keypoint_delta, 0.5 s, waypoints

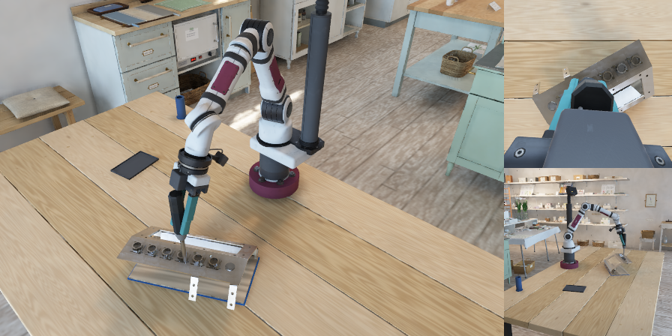R -161 619 637, -26 94 -23, -66 0 75, 28. Camera 850, 0 59 81, 100 0 0

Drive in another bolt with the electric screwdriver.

R499504500481500521518500479
